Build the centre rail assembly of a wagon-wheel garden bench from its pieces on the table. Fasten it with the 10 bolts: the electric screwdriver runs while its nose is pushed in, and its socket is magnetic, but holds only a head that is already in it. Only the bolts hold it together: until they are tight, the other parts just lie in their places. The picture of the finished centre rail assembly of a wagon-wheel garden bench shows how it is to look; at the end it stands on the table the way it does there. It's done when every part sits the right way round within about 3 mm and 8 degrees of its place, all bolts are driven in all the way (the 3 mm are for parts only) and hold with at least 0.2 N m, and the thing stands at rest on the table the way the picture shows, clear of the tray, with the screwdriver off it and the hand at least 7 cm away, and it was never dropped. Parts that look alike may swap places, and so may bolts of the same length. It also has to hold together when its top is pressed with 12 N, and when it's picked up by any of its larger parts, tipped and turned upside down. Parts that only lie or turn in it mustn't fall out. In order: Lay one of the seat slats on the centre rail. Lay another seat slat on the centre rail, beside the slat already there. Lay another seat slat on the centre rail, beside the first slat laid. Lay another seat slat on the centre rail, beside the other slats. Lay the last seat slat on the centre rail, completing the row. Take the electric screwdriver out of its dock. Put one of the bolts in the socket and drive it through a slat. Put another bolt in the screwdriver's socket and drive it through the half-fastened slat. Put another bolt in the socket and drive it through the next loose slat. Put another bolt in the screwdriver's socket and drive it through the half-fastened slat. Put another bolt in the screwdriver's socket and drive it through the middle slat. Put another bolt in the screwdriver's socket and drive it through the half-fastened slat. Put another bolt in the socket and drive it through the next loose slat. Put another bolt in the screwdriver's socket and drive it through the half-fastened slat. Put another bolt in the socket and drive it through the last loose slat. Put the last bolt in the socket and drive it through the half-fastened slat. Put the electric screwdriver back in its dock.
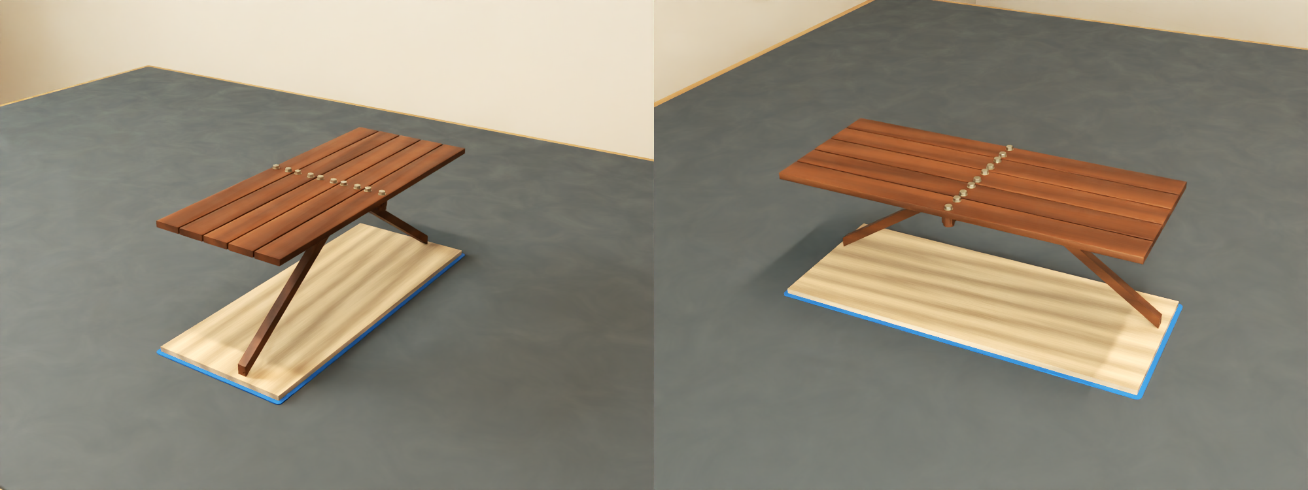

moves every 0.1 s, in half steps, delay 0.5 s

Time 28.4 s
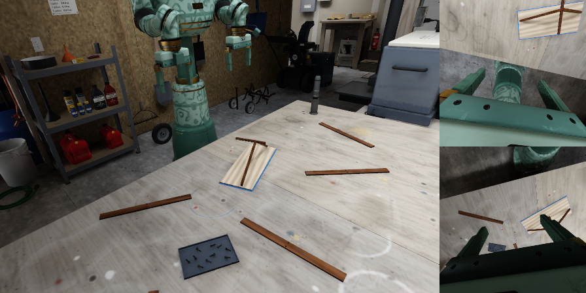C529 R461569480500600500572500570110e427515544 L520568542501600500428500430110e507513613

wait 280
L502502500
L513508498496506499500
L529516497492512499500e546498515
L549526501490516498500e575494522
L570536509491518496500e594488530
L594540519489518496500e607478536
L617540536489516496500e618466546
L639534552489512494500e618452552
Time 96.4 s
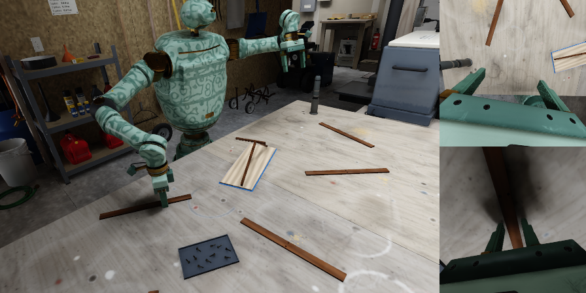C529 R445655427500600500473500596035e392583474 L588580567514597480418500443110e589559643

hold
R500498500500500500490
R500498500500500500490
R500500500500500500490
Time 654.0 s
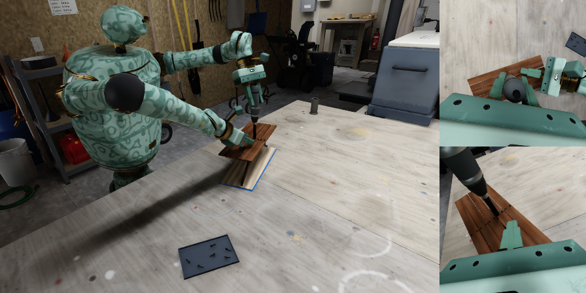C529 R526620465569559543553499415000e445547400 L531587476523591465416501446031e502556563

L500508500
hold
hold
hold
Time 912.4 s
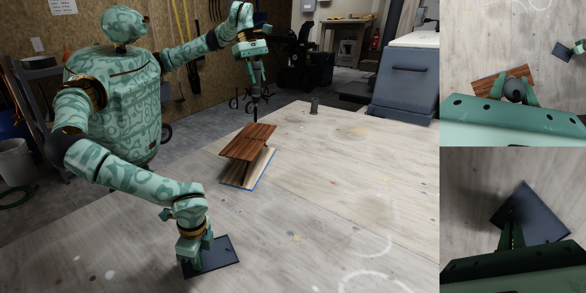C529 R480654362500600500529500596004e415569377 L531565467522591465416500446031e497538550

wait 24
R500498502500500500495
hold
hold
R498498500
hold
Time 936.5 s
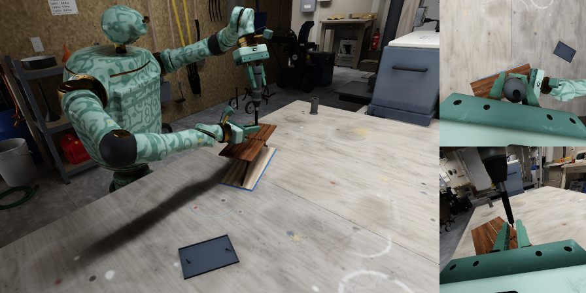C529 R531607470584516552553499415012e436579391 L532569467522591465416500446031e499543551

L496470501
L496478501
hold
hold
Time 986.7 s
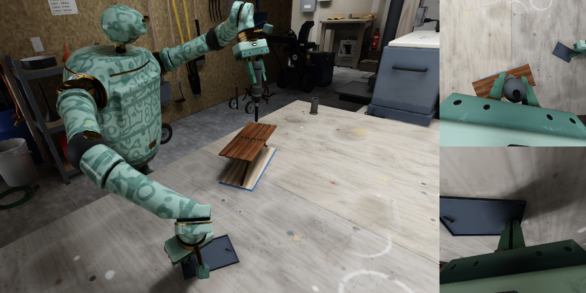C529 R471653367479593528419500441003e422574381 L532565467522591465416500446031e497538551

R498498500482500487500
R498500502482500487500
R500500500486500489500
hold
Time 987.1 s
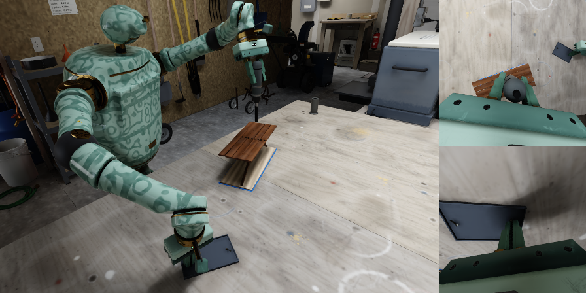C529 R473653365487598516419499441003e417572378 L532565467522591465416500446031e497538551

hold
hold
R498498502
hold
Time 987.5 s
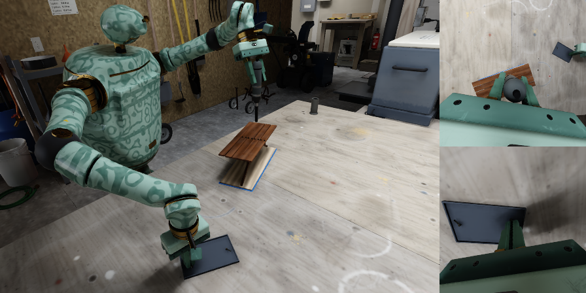C529 R473654364497600503419499441003e410569375 L532565467522591465416500446031e497538551

hold
hold
hold
hold
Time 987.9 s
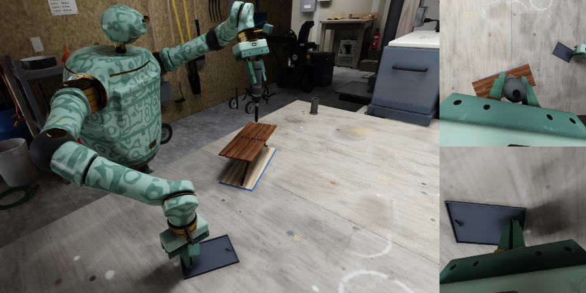C529 R473654364499600500419499441003e408569375 L532565467522591465416500446031e497538551

R498500500
R498502502
R500504502
R500504502
R498498500
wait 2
R500498502
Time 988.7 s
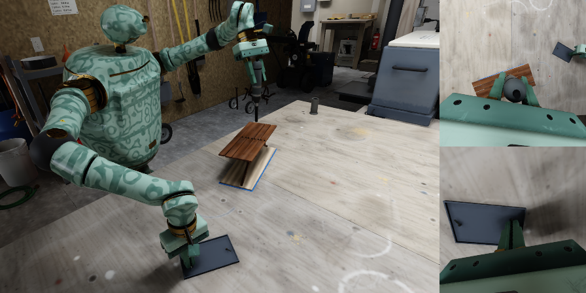C529 R473654364499600500419499441003e408569375 L532565467522591465416500446031e497538551

hold
hold
hold
hold
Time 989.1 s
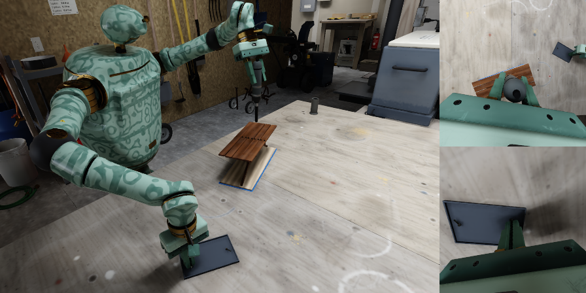C529 R473654364499600500419499441003e408569375 L532565467522591465416500446031e497538551

hold
hold
hold
hold
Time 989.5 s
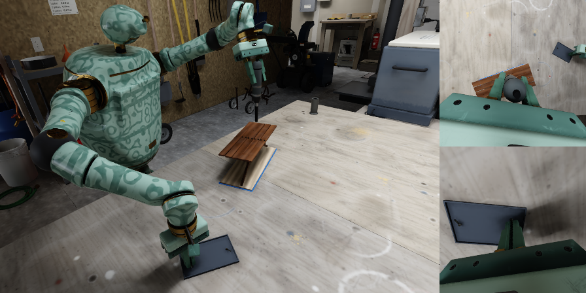C529 R473654364499600500419499441003e408569375 L532565467522591465416500446031e497538551

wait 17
R498498500500500500505
hold
R500498500
R500498500
hold
R498500500500500500493
hold
R500498500
hold
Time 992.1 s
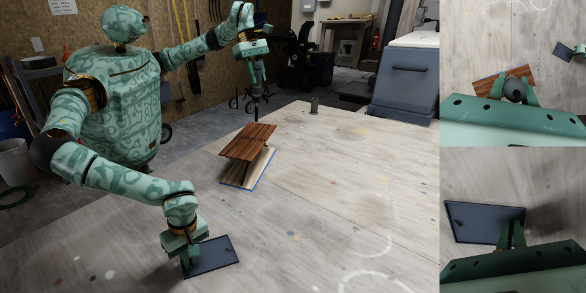C529 R473654364499600500419499441007e408569375 L532565467522591465416500446031e497538551

hold
hold
hold
hold
hold
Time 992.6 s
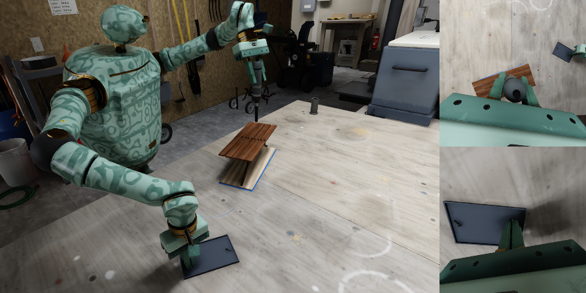C529 R473654364499600500419499441001e409569375 L532565467522591465416500446031e497538551

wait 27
R500486502
R499470504
R504458511497496495500
R511452520493490493500
R522454545488482486500
R532460567484474479500
R541466585482468474500
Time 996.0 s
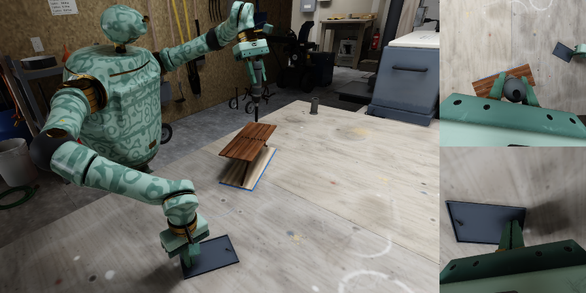C529 R473652364499600500419499441001e408569375 L532565467522591465416500446031e497538551

R544470592483466470500
R546470592486464467500e502494500
R548468590486462465500
R548466590488462463500
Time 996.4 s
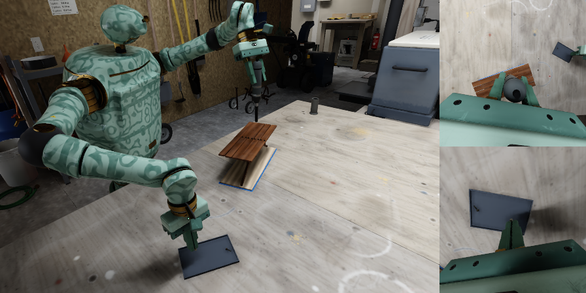C529 R477643370508599493425501433001e405565373 L532565467522591465416500446031e497538551

R548468592491462462500
R545468596495460460500
R542466601495460460500
R540462603497460459500
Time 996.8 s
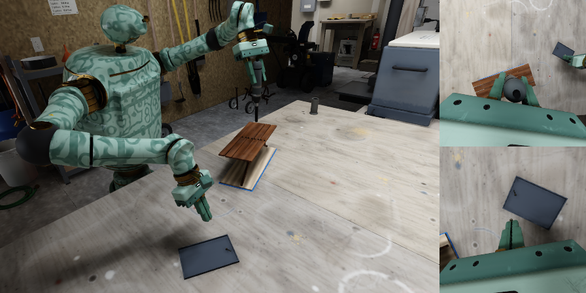C529 R487637389532594486446506416001e404564373 L532565467522591465416500446031e497538551

R540458605498458457500
R542454603500458457500e521520508
R542450601502458456500
R540452601502458456500
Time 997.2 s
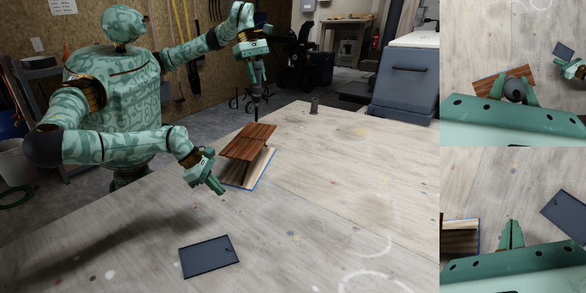C529 R497630409560580493474511404001e407566374 L532565467522591465416500446031e497538551

R536458604502458456500
R536462602502460456500
R538464594504464458500
R539474576504472466500
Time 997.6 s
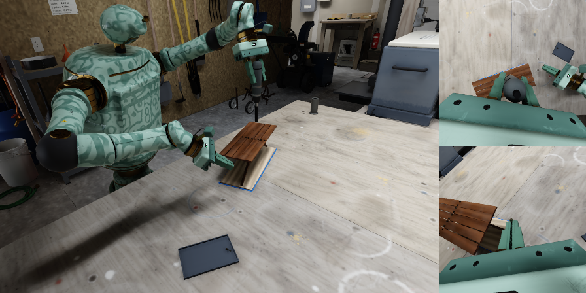C529 R507621431580558514508512401001e411570375 L532565467522591465416500446031e497538551

R540482558502480476500
R540488546501488486500
R542492538501494492500
R539494530501498496500
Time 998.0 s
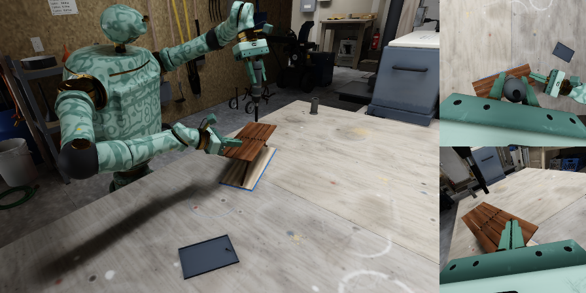C529 R515612453586531539540506408001e418578379 L532565467522591465416500446031e497538551

R536498523
R522498514
R507500505
R500498500
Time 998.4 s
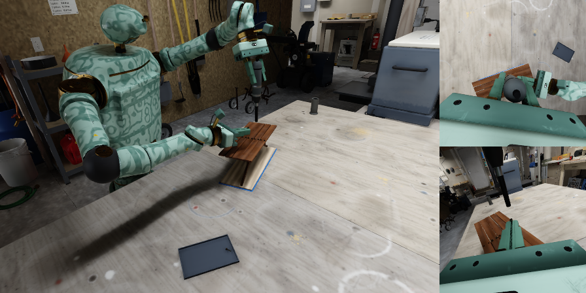C529 R524608465584518551552500415001e426587386 L532565467522591465416500446031e497538551

hold
hold
hold
hold
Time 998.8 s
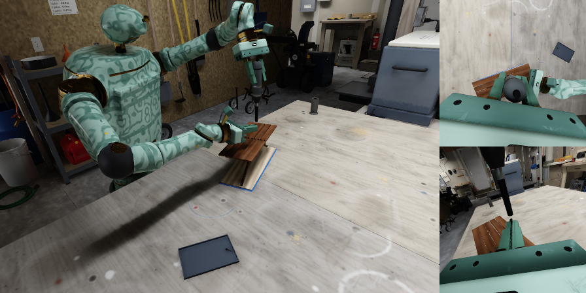C529 R530608470584516552553500415001e432588391 L532565467522591465416500446031e497538551

hold
hold
hold
R498498500
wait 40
L496500501
L494504499
L496506499
L496504499
L496504501
L498502502
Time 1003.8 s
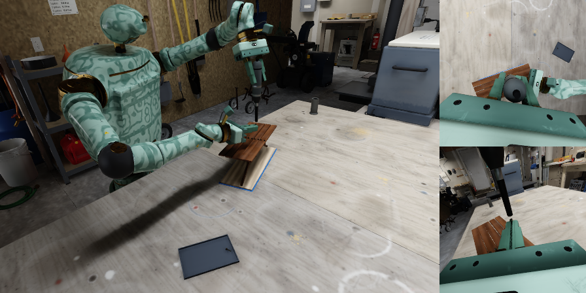C529 R530608470584517552553500415001e433588391 L532565467522591465416500446031e497538551

L498500502
L498500502
L500500498
L502500498
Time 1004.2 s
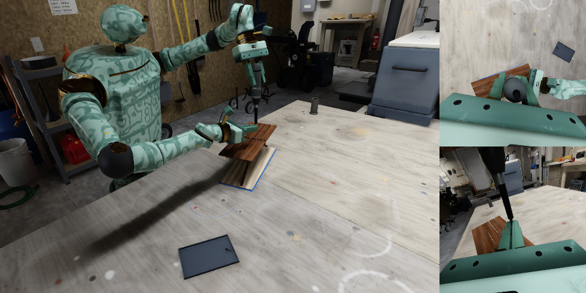C529 R530608470584517552553500415001e433588391 L532566467522591465416500446031e497538551

L500500502
L495498507
L493498503
L494498497
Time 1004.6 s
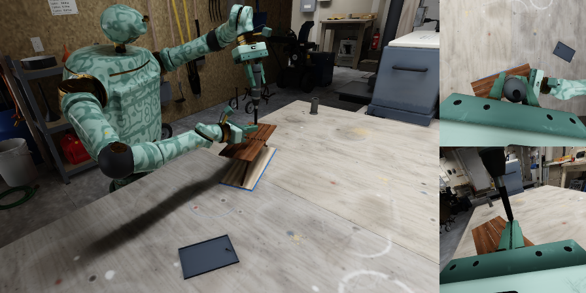C529 R530608470584517552553500415001e433588391 L531567467523591465416500446031e498539552

L499500496
L504500501
L501498506
L493498505
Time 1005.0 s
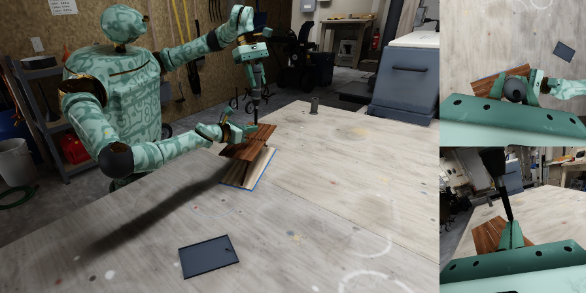C529 R530608470584517552553500415001e433588391 L531567467522591465416500446031e498539552

L494498499
L499498494
hold
L500498502
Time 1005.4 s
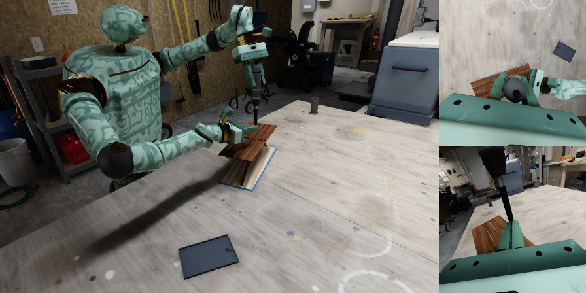C529 R530608469584517552553500415001e433588391 L532567467522591465416500446031e498539551

L497498504
hold
hold
hold
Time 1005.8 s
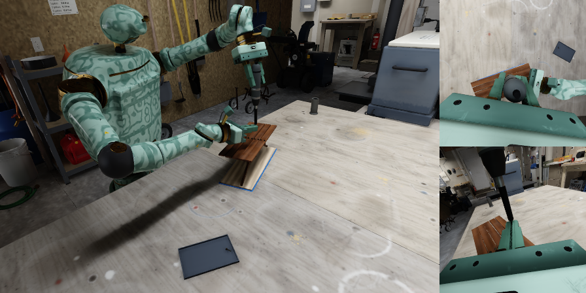C529 R530608470584517552553500415001e433588391 L531567467522591466416500446031e497539551

L498498502e507522495
hold
hold
hold
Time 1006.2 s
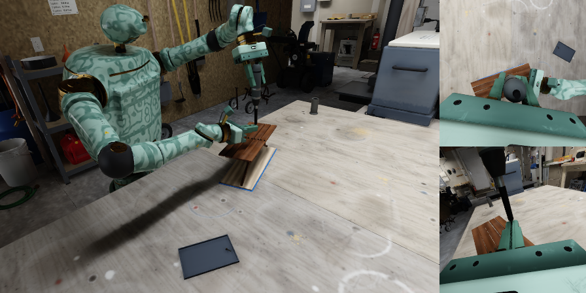C529 R530608470584517552553500415001e433588391 L531567467522591465416500446031e498539551

R496496501500500498500
hold
hold
hold
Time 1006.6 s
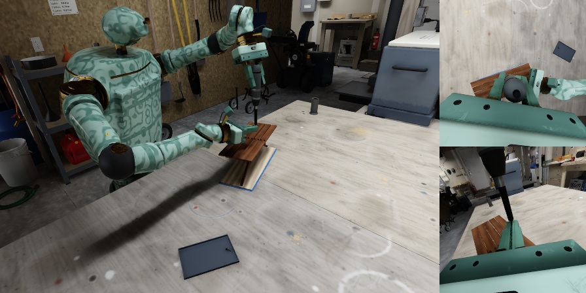C529 R530608470584517552553500415001e433588391 L532567467522591465416500446031e498542551

hold
hold
hold
hold
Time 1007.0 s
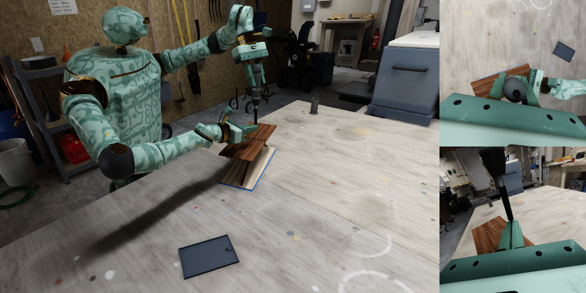C529 R530608470584516552553499415001e433588391 L531567467522591465416500446031e498542551

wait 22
L498500502
L498502502
L498504500
L498506500
hold
hold
L498504502
L498506500
hold
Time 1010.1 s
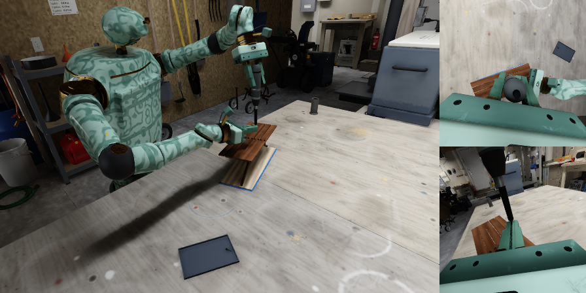C529 R530608470584517552553500415001e433588391 L531567467522591465416500446031e499542551

L498506500
hold
hold
hold
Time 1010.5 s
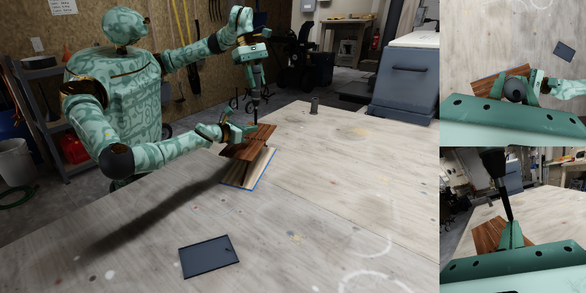C529 R530608470584517552553499415001e433588391 L531568467523591465416500446031e499542551

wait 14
L498500502
R500496500500500498514 L498496502
R500496500500500498510
R498498500 L500498500
hold
L496490499
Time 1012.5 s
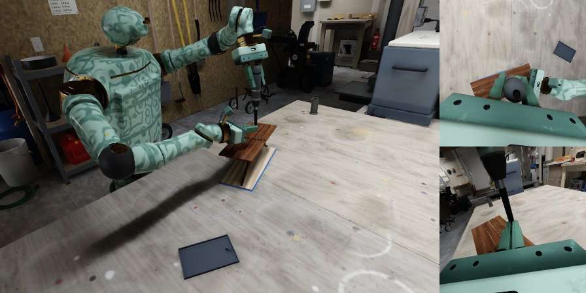C529 R530608470584517552553500415001e433588391 L531568467523591465416500446031e499542551

L496484499
L498478500
L498472502
L498472502
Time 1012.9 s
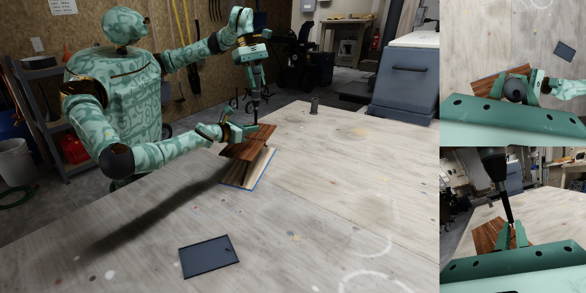C529 R530607470584516552553499415011e433588391 L532568467522591465416500446031e499542551

L498482502
hold
hold
hold
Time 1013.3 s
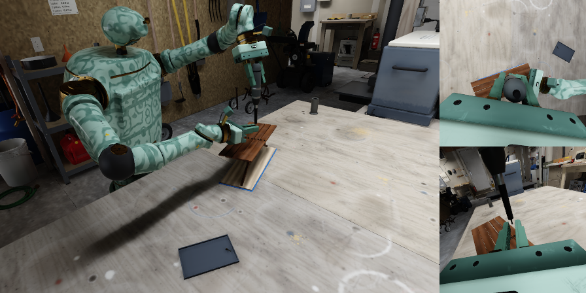C529 R530608470584516552553499415011e433589391 L531566467522591465416500446031e498541550

hold
hold
hold
hold
hold
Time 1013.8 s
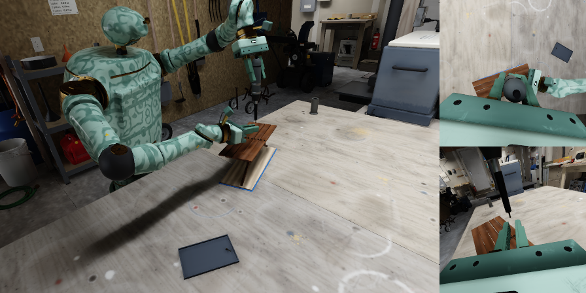C529 R530608470584516552553499415011e433589391 L531563467522591465416500446031e497539549

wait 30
R494498499500500502503 L497498504
R485500493495500507500 L492502511
R470504488489500516493 L482510519
R449506489483498527500 L472518529
R436510496479500535495 L466526541
R432514518477500536500 L461528548
R441518534478500533500 L460530550
R457520537483500525500 L463528544
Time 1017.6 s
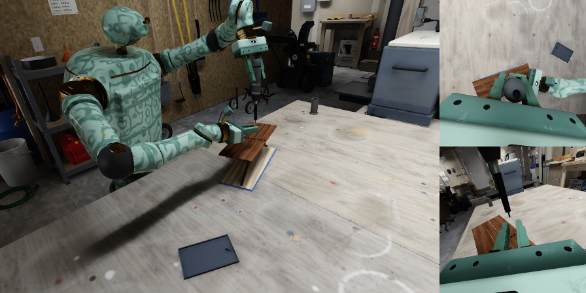C529 R529608469584519552553499415014e433586390 L531563468522591465416500446031e498539551

R470524531489500518500 L471528533
R482528523492500513500 L480530521
R491530517495500507500 L488530512
R498528512 L493526507e505524507
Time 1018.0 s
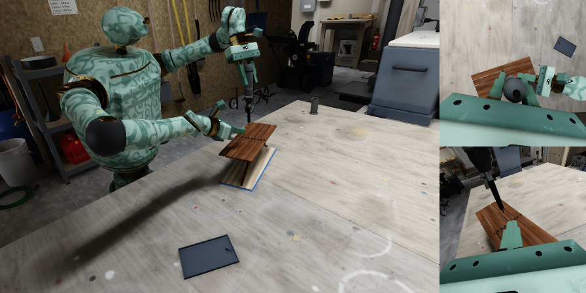C529 R517610469577543548553500415000e434565387 L525569476523591465416501446031e500542562

R501522506 L495518503
R500510502 L496508499
L498500500
hold
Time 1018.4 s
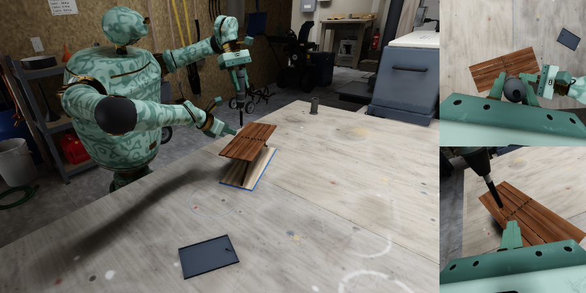C529 R510615475570557543553499415000e440557392 L519576483522591465416500446031e500545571

hold
hold
hold
hold
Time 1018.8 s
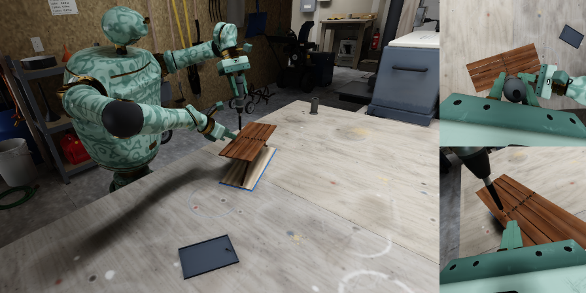C529 R510620477569559542553499415000e442560394 L518580484522591465416500446031e501549572

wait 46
L496502499
L496510499
L496514499
L496512499
L498508500
L498506500
L498504500
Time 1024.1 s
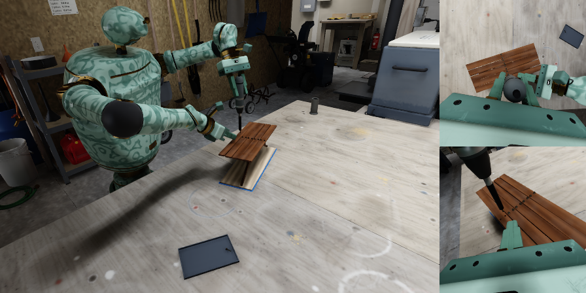C529 R510620477569559542553499415000e442560394 L518580483522591465416500446031e501549572

L500502500
L500500502
L497498506
L493498503
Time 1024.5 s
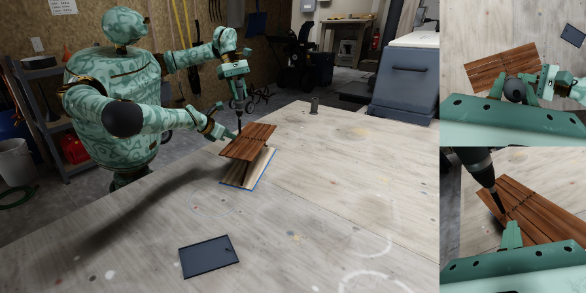C529 R510620477569559542553499415000e442560394 L517584483522591465416500446031e501551572

L494498497
L501500496
L504500501
L499502504
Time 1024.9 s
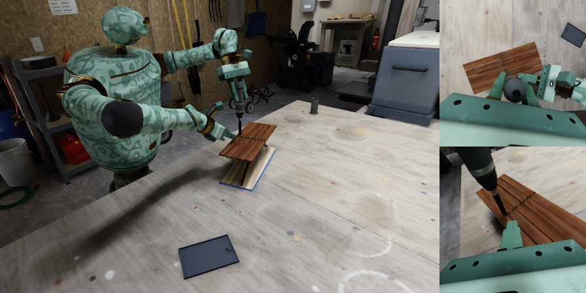C529 R510620477569559542553499415000e442560394 L518585483522591465416500446031e502552572

L495500503
L496496499
L501496496
L500498498
